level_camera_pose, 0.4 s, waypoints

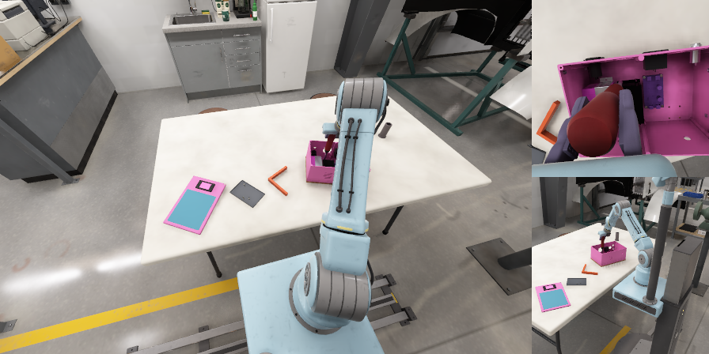R 330 607 741, 1 91 42, 100 1 -3, 34. Base. Camera 1568, 0 78 63, 100 0 0
R582652435501591542600501497034 B500500500

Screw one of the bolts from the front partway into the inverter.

R581652436501591541600500497000
